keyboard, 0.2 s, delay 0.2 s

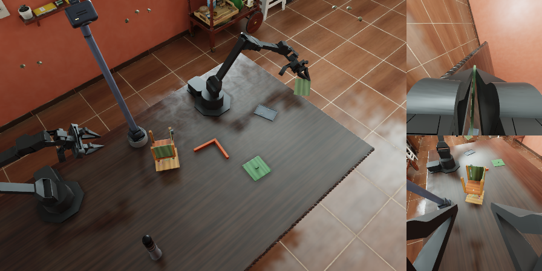R -452 993 671, 71 63 33, 42 -1 -91, 50. L 552 1216 1221, 53 42 -74, -4 -86 -51, 2. Camera 1317, -3 82 57, 100 3 0

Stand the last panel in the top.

L> a11 r11 s38 i1 e4 j1 x2
